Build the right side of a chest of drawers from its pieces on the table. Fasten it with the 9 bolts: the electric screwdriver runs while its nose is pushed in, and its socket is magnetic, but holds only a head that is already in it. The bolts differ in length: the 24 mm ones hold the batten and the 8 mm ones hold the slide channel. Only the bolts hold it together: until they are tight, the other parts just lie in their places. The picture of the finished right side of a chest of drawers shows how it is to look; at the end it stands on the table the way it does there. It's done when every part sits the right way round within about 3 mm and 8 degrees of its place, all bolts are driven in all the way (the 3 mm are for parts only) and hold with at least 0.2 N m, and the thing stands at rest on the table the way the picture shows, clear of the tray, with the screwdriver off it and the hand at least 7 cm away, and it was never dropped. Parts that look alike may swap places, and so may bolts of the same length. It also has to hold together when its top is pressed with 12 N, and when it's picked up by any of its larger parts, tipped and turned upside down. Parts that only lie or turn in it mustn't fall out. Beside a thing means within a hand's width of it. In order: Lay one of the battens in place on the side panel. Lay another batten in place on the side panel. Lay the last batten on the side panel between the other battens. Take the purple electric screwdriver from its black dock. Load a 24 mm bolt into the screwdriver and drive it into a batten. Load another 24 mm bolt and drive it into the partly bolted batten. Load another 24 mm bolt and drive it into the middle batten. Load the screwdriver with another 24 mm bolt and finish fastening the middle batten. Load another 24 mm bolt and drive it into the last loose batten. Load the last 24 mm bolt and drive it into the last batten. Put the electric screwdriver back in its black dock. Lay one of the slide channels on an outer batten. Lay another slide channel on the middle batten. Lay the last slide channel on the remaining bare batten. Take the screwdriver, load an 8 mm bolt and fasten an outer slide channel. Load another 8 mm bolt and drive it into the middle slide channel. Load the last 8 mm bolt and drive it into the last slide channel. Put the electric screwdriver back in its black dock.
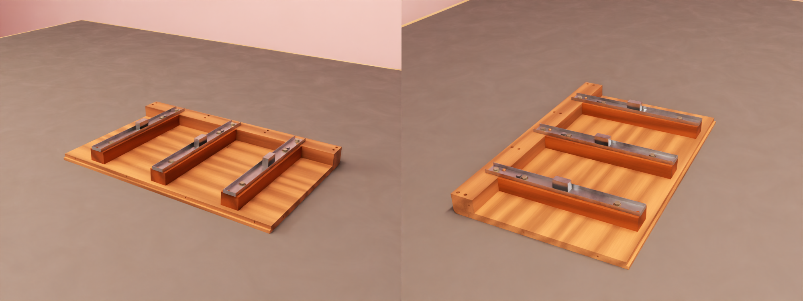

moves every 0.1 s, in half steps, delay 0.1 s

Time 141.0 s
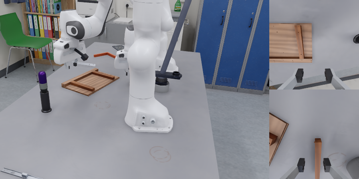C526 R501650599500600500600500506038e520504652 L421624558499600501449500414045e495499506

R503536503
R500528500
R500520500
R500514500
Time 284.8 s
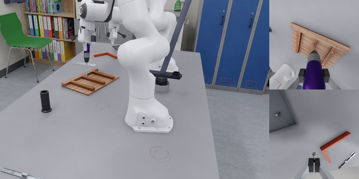C526 R460644745493594466517467407002e515510702 L432618614502594465519534592035e479516535

R477486390461546485500 L499468502500500500500
R475486389460544480500 L501458504506500500500
R473486390460542478500 L498444506511500499500
R473486390459540476500 L498426508515500500500
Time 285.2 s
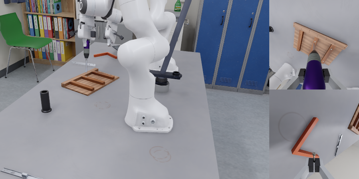C526 R455641722489582444481443420002e516508698 L432611614502595468520531593035e481514533

R472486392460538474500 L497412512518500501500
R474486395458536471500 L499406516525500501500
R478486396459534470500 L501410517527500499500
R478482396457532469500 L501420517525500499500
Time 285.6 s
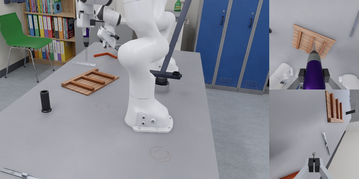C526 R449638700486566426449431449002e514508695 L432592617501599483520516597035e487508526

R478480396457530467500 L498438514521500500500
R478480394458526463500 L497454512516500501500
R476482393457524461500 L498470508510500501500
R474482395457522461500 L496484505506500500500
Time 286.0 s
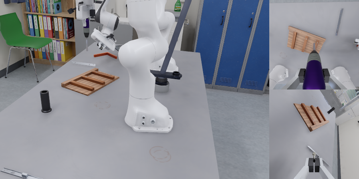C526 R444633675482542411422439487002e510510694 L431580620501600498520501598035e492503520

R474482395457518461500 L499494504
R474484395458516459500
R473486397456514458500
R473486399456510458500
